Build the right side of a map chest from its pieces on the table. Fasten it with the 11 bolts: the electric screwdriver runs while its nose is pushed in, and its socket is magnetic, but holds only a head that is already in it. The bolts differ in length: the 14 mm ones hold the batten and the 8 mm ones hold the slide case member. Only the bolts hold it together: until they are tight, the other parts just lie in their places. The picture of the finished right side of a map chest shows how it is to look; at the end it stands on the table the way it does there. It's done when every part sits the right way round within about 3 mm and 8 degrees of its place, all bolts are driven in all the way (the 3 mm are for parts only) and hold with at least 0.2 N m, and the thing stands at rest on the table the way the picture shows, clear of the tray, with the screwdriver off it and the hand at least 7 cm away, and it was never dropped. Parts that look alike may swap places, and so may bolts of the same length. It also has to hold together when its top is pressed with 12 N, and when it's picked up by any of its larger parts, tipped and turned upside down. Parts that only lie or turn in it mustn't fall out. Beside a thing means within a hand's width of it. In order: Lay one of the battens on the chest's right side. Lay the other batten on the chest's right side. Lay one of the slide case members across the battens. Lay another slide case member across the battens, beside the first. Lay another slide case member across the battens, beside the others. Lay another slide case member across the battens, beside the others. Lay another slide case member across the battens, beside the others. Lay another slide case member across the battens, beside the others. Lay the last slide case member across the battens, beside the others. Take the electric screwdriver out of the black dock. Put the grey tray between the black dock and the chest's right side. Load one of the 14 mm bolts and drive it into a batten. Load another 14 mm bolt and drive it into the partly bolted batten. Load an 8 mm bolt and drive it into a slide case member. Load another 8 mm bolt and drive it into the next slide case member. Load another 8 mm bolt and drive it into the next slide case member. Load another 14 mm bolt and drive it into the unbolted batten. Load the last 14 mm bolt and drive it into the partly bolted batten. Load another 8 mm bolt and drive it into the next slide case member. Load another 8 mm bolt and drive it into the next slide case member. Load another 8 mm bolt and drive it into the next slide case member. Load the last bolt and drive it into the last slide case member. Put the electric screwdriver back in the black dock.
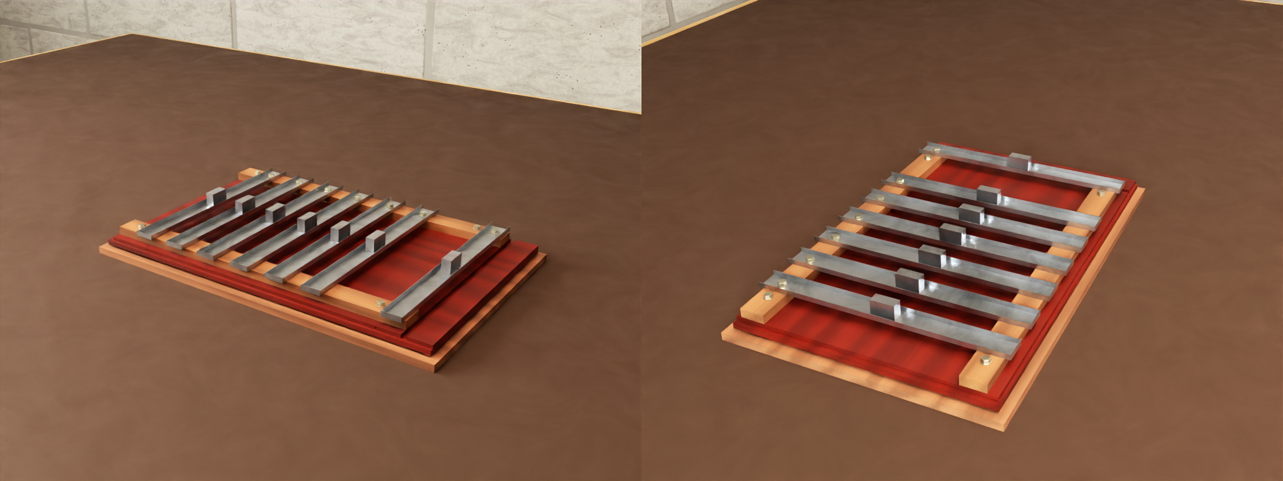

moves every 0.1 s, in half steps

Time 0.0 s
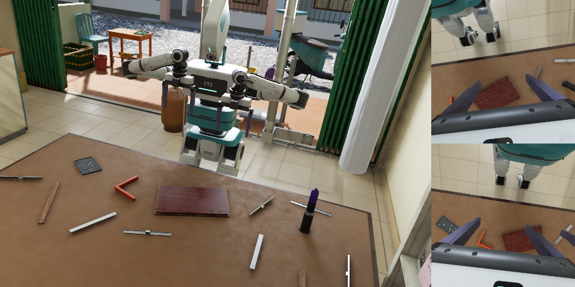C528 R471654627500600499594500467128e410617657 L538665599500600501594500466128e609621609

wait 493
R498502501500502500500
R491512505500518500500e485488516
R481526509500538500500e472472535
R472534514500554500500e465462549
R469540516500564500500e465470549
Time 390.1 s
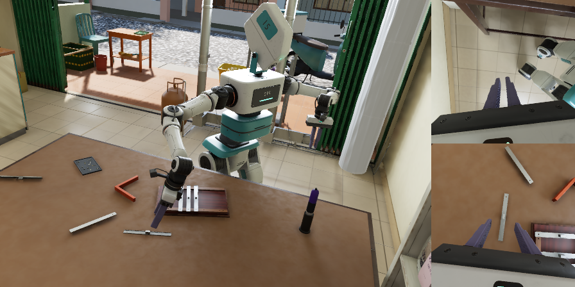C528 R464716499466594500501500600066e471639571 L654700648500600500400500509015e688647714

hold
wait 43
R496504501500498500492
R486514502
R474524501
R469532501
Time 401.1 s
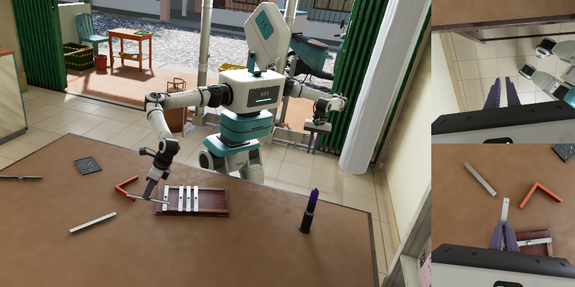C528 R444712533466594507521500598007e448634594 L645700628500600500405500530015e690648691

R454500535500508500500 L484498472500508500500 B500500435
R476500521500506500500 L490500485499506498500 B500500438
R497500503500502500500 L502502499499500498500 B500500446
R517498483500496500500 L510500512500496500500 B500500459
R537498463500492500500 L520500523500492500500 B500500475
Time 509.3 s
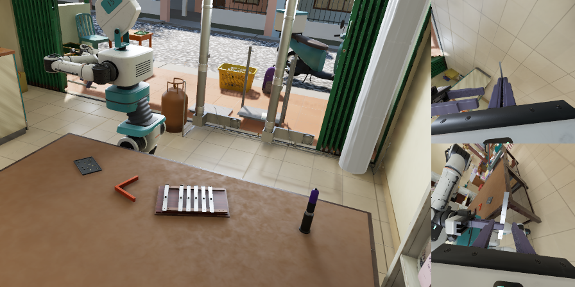C528 R298678799522547415452581532050e357660854 L308691789452582532522547415003e291635710

B466500499
L503498500 B460500499
B455500499
B450500499
B446500499
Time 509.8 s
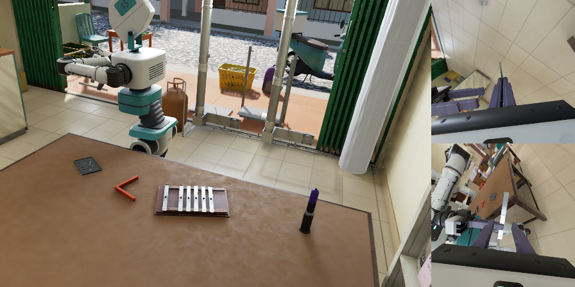C528 R320678792522547414452581532050e379660847 L330691782452582533522547414003e313634703

B441500499
B438500499
B435500499
R501500502 B432500499
B430500499
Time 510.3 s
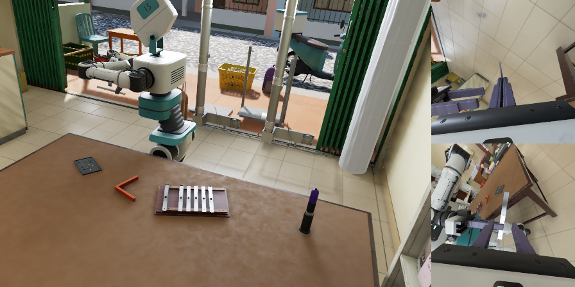C528 R353678781521547414452581533050e412660835 L363691770452581533522547414003e345634692

B429500498
B429500498
B428500499
B429500499
L500500500 B430500499
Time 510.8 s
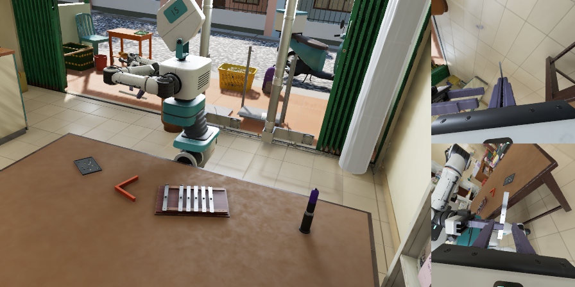C528 R391678768521547414452581533050e450660822 L400691757452581533521547414003e382634679

B432500499
B435500499
B438501498
B441501499
B445500499
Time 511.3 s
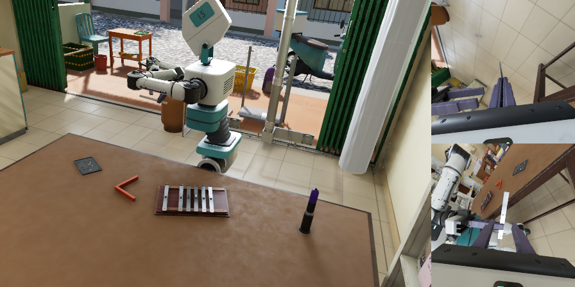C528 R424678756520547414452581533050e484660810 L434691745452581533521547414003e416634667

B450500499
B455500499
B460500499
B466500499
B472500500
